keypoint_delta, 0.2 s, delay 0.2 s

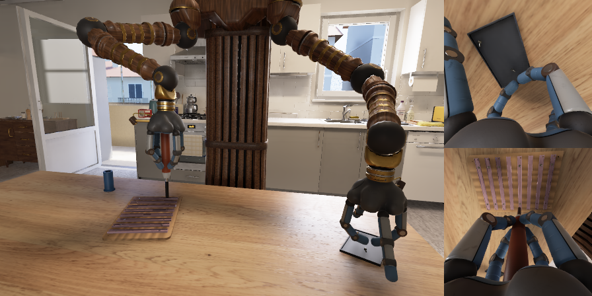R -189 225 829, -2 100 -4, 70 5 72, 21, tips 0 -20 179, 21 -3 178, 3 21 177, -19 3 177. L 391 375 594, 0 100 0, 97 0 -26, 5, tips 0 12 163, 144 0 159, 0 -12 163, -146 0 158. Base. Camera 408, 0 20 98, 100 -1 0

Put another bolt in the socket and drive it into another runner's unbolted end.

R500499500511501511490499490t500529480i458502469m497462472r537498472 L499523503508499514499499517t500500500i502500498m500500500r500500500 B500500500
